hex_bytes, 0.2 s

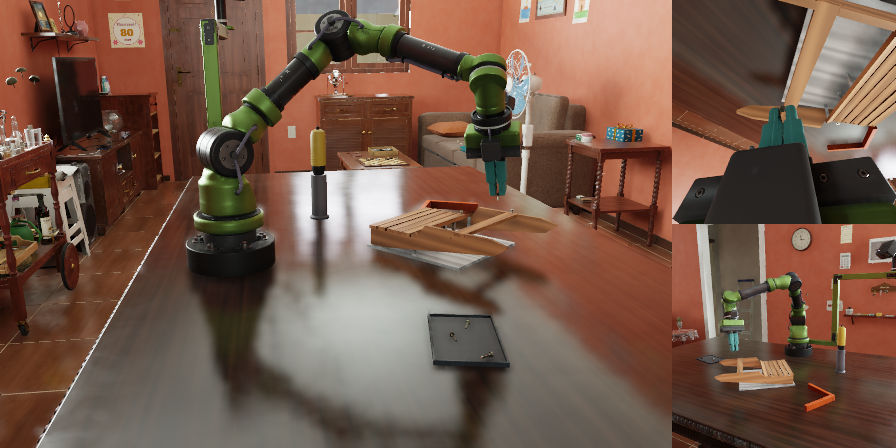R 301 237 1105, 20 94 27, -92 9 38, 6. Camera 382, 0 27 96, 100 2 0

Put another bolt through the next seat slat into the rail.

62990888E7BD92F792FFF
